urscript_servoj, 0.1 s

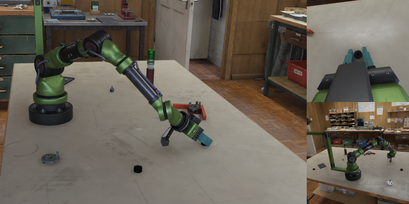R joints 60 60 20 77 47 40 -123, 515 -344 21, 77 17 -62, 22 -98 -1, 30. Camera -49 -1558 633, 27 90 -34, 96 -27 5
servoj([1.0522, 1.0492, 0.3574, 1.3445, 0.8270, 0.6984, -2.1446])
rq_move(174)

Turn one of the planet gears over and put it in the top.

rq_move(178)
